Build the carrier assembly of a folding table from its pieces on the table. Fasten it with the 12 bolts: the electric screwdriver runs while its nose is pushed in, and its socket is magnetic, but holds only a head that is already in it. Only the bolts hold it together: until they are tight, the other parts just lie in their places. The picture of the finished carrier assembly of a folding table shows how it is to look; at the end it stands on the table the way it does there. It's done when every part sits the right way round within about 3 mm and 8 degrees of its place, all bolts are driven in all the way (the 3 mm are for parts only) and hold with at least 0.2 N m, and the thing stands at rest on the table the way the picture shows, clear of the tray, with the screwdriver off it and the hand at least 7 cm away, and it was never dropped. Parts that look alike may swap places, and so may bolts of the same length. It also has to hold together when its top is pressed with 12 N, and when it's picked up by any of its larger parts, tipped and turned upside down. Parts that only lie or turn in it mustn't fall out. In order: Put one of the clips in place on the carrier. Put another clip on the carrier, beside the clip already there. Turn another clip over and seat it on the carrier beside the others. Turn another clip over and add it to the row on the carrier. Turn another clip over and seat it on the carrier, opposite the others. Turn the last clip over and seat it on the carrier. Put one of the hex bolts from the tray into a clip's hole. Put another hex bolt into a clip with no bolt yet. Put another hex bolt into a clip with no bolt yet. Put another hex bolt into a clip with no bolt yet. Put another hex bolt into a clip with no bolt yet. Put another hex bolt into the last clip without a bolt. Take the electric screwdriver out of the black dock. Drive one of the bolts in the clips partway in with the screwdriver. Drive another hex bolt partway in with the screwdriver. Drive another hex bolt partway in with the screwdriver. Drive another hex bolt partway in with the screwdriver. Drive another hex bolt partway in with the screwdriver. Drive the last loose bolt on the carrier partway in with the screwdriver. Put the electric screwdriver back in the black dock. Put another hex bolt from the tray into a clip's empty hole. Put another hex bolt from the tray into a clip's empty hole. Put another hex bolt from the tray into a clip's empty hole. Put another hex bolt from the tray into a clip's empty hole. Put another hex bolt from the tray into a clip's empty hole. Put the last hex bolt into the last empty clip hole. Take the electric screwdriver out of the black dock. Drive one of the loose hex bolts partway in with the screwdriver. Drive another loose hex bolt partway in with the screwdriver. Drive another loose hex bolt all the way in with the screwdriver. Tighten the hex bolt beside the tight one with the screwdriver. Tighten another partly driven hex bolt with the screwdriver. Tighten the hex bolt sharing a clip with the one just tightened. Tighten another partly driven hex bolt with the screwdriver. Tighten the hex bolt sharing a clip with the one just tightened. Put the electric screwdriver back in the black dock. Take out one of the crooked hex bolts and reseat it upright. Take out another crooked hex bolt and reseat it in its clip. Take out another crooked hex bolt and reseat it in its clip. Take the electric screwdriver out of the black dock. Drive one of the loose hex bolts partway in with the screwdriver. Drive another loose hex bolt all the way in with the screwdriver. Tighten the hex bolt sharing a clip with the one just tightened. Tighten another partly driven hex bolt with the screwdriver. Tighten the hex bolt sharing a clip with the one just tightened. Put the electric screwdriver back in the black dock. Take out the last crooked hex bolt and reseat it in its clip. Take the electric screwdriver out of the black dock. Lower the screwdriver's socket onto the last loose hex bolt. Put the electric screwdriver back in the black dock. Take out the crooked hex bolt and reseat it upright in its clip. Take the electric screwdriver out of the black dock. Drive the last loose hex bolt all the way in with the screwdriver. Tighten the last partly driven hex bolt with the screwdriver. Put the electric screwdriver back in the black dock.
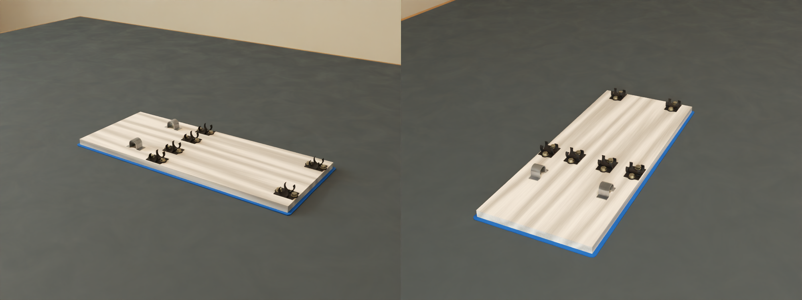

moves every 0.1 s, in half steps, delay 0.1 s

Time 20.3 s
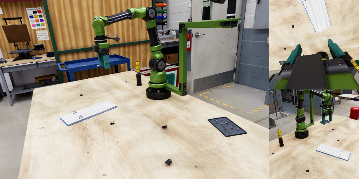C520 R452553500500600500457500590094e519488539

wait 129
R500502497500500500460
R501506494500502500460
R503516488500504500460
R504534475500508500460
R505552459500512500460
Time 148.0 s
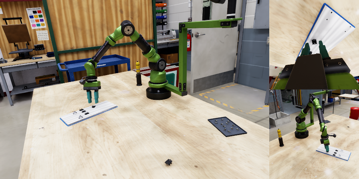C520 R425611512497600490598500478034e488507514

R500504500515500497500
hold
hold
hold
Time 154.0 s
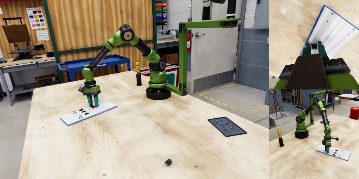C520 R425617512500600500597500478023e486511510

R500502500500500500494
hold
R500502500500500500494
hold
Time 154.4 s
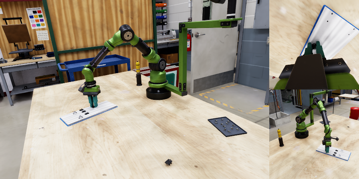C520 R425617512500600500597500478017e486511510

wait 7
R500500500
R500494500
R500486500
R499472498500496500500
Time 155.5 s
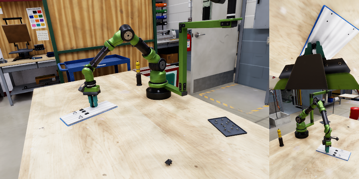C520 R425615512500600500598500478017e486510510

R499468496500490500500
R497478490500476500500
R496490481500458500500
R493498473500440500500
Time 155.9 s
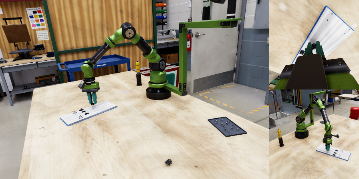C520 R424611510500600500600500496017e488508511

R492500469500428500500
R491502467500422500500
R491502464500420500500
R493502463500420500500
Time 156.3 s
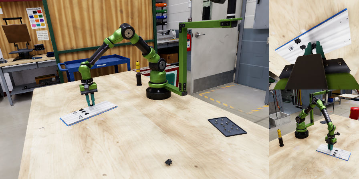C520 R423611502500600500587500550017e486509513

R493500460500422500500
R493500460500422500500
R493500463500420500500
R493500463500420500500
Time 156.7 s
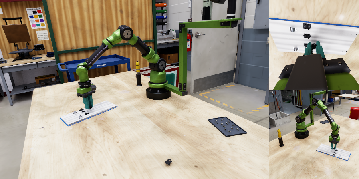C520 R421611494500600500544500590017e483511514

R495500462500420500500
R497502462500420500500
R496502461500420500500
R496500461500422500500
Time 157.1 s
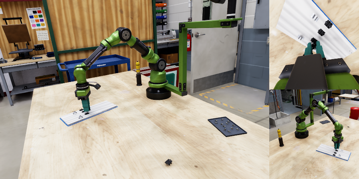C520 R420611486500600500486500599017e480513514

R496500464500426500500
R498500470500434500500
R500500476500448500500
R499500486498468501500
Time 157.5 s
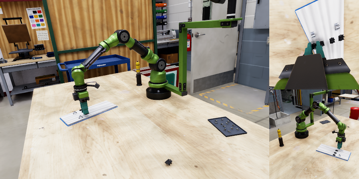C520 R420611479500600500442500581017e478515514

R500500493500486500500
R500500497500496500500
hold
hold
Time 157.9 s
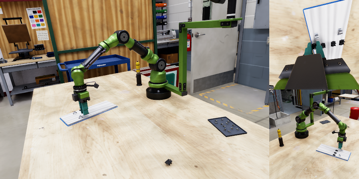C520 R420611478500600500437500577017e478516514

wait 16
R503502500
R504504502
R508510504
R515514507
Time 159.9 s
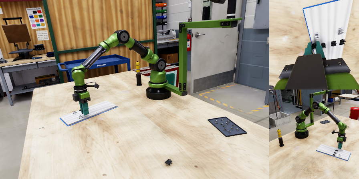C520 R421612479500600500437500577017e478515514

R515516507
R514514505
R510510503
R505508504
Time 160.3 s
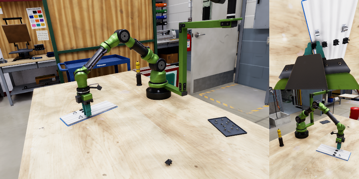C520 R423615480500600500437500577017e479515514

R501508502
R500508500
R500504500
R500502500
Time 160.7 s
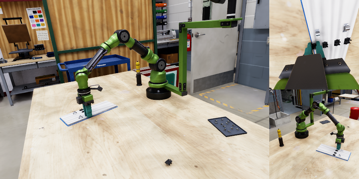C520 R424617480500600500437500577017e478515514

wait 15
R500502500500500500514
hold
hold
R500500500
R500498500500500500504
R500498500500500500491
hold
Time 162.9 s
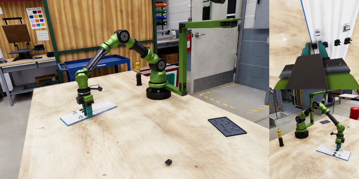C520 R424616480500600500437500577031e478515514

hold
hold
hold
hold
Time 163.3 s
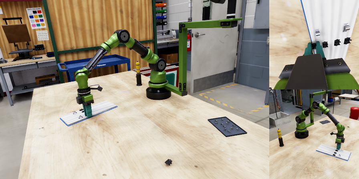C520 R424616480500600500437500577017e478515514

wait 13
R498500501
R498500504
R496500505
hold
R497500502
R497500502
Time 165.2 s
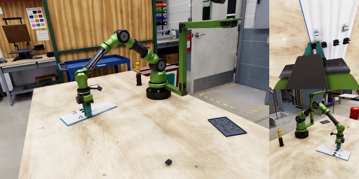C520 R423616481500600500437500577017e478515514

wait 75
R500500500500500500506
hold
hold
hold
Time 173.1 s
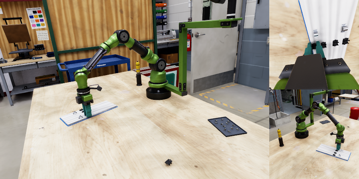C520 R423616481500600500437500577017e478515514

hold
hold
R500498500
R500494500
